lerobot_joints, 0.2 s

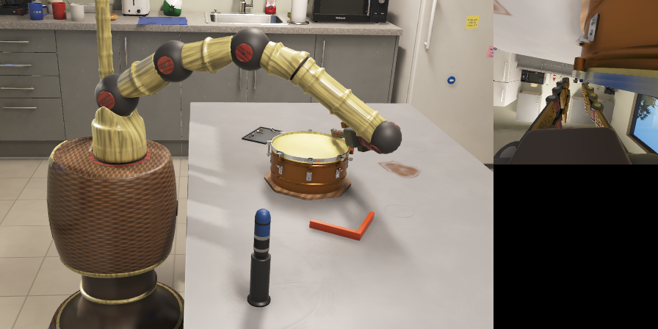R joints 24 57 8 57 57 108 35, 700 -59 144, -16 95 -27, -96 -21 -20, 25. Torso joints 64. Base. Camera 264 -1623 694, 9 92 -39, 100 -8 3
{"j1.pos": 24.3, "j2.pos": 57.2, "j3.pos": 8.2, "j4.pos": 57.2, "j5.pos": 57.0, "j6.pos": 108.1, "j7.pos": 35.1, "grip.pos": 19, "t1.pos": 63.6, "forward.pos": 0.0, "left.pos": 0.0, "turn_left.pos": 0.0}

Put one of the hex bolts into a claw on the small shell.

{"j1.pos": 24.9, "j2.pos": 56.3, "j3.pos": 6.8, "j4.pos": 56.4, "j5.pos": 56.2, "j6.pos": 109.5, "j7.pos": 40.0, "grip.pos": 17, "t1.pos": 63.6, "forward.pos": 0.0, "left.pos": 0.0, "turn_left.pos": 0.0}
